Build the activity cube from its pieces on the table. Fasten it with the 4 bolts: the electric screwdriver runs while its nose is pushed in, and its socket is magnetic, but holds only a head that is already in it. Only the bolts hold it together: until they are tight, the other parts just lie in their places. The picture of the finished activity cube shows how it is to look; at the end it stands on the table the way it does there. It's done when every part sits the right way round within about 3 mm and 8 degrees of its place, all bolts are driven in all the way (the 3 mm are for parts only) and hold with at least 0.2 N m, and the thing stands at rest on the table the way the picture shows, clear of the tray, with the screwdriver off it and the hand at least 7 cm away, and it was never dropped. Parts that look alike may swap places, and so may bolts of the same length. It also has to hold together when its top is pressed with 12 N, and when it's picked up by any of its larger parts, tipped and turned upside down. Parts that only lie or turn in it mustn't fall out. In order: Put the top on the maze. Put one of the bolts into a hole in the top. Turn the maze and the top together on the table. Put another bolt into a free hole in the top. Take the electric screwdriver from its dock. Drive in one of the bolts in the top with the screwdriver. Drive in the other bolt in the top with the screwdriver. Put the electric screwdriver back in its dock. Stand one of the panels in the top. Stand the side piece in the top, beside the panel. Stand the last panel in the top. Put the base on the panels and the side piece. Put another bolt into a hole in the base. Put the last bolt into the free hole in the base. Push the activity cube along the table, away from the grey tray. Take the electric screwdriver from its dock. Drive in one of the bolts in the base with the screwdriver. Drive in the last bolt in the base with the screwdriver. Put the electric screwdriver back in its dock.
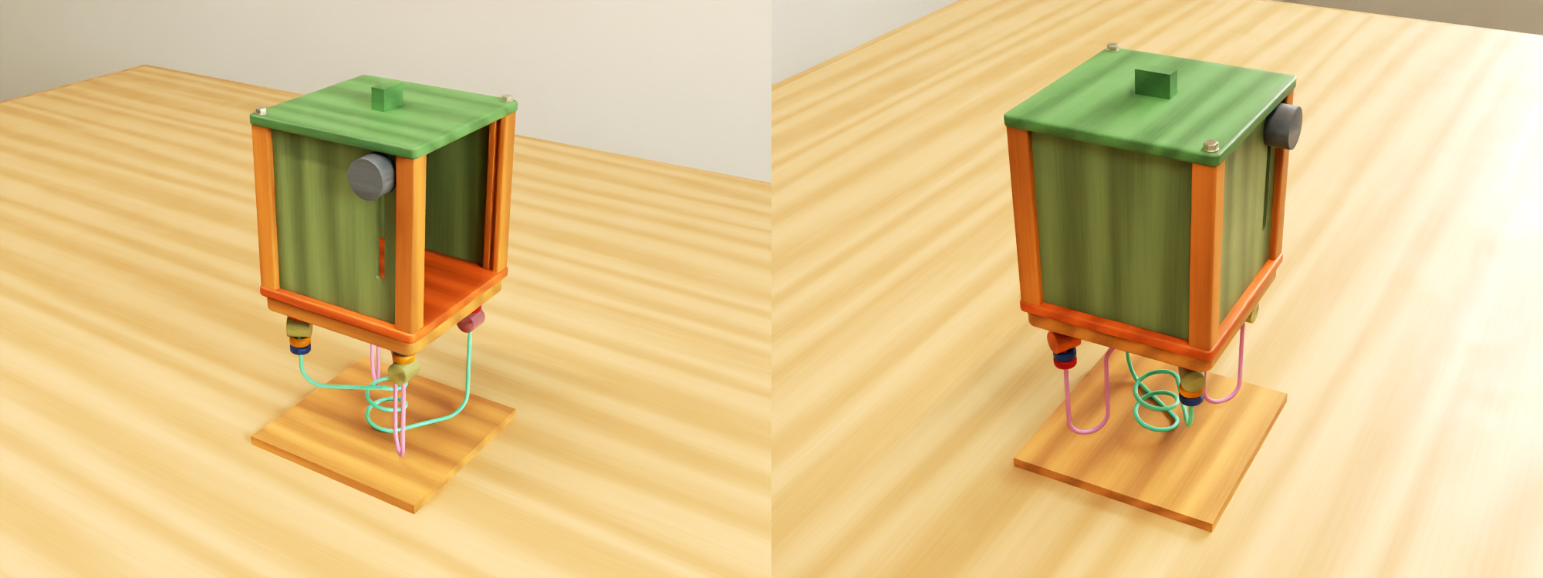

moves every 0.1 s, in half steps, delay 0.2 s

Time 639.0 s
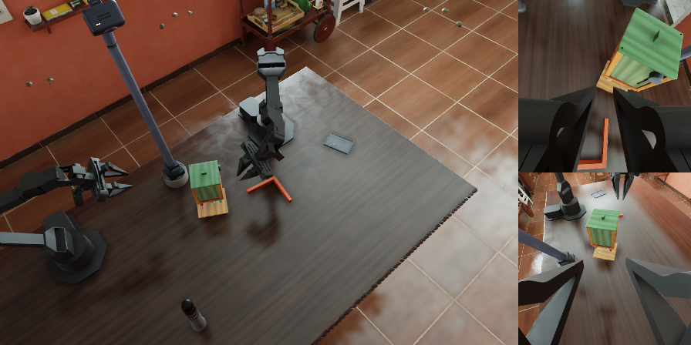C555 R390750422572561534541503409050 L480780439443580481448482583020

L606532506527460496500
L606532511527458496500
L604532517528458497500
L602530523528458497500
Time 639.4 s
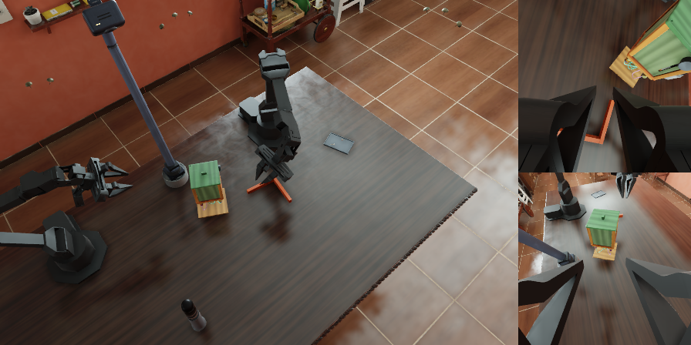C555 R390750422572561534541503409050 L496786440449584482431472566020

L601530527527458499500
L600528532525458497500
L599526536525456497500
L597524539527456499500
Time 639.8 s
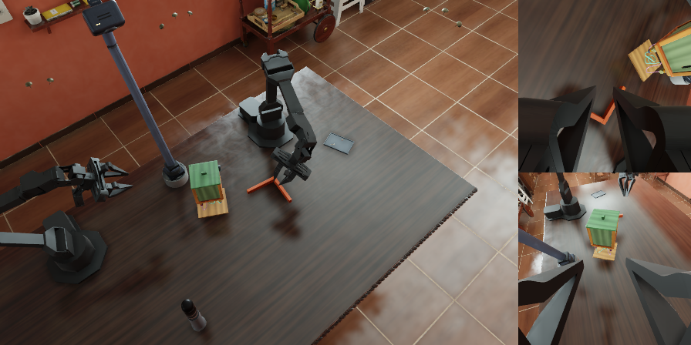C555 R390750422572561534541503409050 L512791443454588485417464543020

L594524542527458499500
L592522546527458499500
L586522549526458500500
L583522554527456501500
